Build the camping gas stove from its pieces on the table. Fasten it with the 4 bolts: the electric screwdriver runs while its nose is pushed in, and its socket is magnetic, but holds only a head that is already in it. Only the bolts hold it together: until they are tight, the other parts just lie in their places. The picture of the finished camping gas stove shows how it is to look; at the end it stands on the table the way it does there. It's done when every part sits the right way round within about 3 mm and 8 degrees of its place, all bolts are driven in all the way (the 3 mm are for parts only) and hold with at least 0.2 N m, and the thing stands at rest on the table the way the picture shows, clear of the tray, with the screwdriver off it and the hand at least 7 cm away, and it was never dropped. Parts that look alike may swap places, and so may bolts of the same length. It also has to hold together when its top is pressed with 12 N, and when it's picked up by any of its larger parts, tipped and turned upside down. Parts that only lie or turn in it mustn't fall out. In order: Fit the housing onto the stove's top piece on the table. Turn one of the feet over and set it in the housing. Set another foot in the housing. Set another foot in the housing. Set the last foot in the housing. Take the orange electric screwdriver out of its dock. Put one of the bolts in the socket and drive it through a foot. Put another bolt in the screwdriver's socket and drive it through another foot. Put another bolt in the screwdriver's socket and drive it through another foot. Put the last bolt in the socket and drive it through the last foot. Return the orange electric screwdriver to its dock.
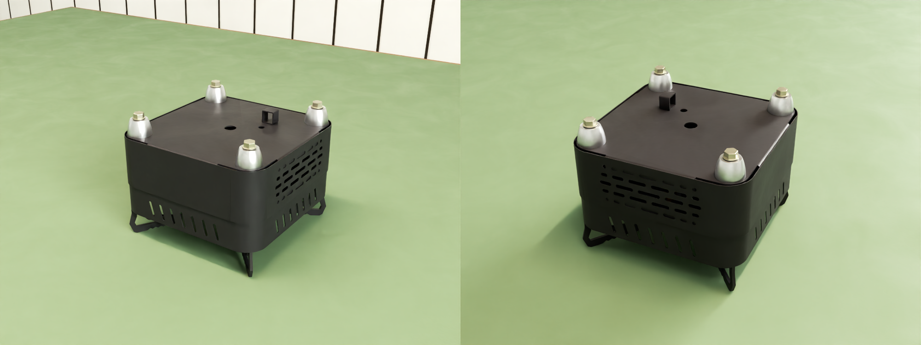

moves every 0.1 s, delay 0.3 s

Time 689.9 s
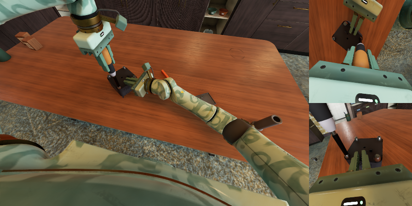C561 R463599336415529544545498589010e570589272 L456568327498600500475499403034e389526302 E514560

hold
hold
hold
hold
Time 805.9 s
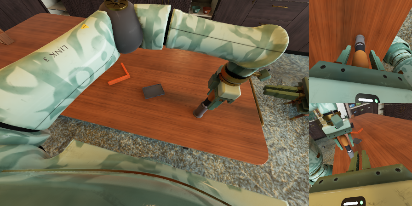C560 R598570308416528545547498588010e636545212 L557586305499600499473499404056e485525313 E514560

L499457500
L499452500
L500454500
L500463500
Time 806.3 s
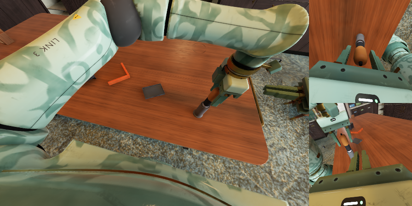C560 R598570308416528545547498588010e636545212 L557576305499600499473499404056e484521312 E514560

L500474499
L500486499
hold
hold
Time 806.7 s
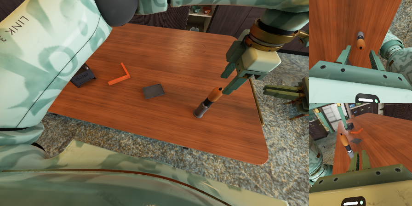C560 R598570308416528545547498588010e636545212 L557558305500600499473499404056e484509309 E514560

hold
hold
hold
hold
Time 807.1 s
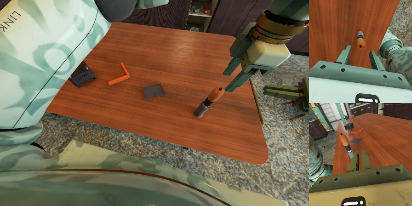C560 R598570308416528545547498588010e636545212 L557557305499600499473499404056e484508309 E514560

hold
hold
hold
hold
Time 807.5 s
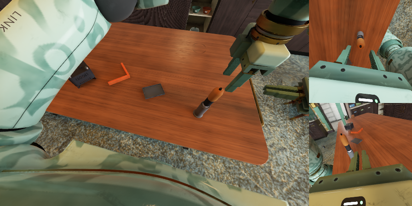C560 R598570308416528545547498588010e636545212 L557557305499600499473499404056e484508309 E514560

hold
hold
hold
hold
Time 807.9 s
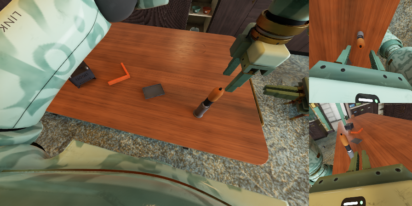C560 R598570308416528545547498588010e636545212 L557557305499600499473499404056e484508309 E514560

done
